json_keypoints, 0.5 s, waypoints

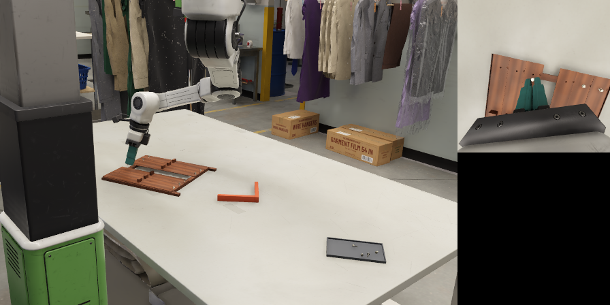R 398 554 46, -20 18 -96, 67 74 0, 6. Base. Camera -409 -952 644, 61 72 -32, 77 -64 3
{"arm": {"points": [421.6, 532.9, 161.3, 388.9, 544.5, 45.7, 406.5, 563.8, 45.6]}, "base": [0.0, 0.0, 0.000]}

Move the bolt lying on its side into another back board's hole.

{"arm": {"points": [415.1, 538.9, 150.9, 384.4, 552.7, 35.3, 397.9, 567.6, 35.2]}, "base": [0.2, 0.0, 0.000]}
